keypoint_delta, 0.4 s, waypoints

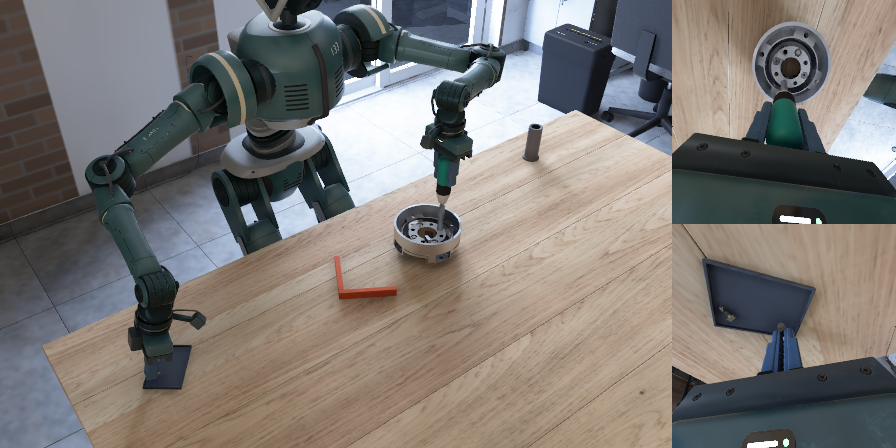R -389 1102 951, -20 98 -9, 44 0 -90, 4. L 238 935 1383, 0 100 0, -58 0 82, 34. Base. Camera 1130, -1 61 79, 100 2 0

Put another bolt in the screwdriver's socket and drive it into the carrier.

R567444572546506511540505518 L498438497449487467426494498 B500500500
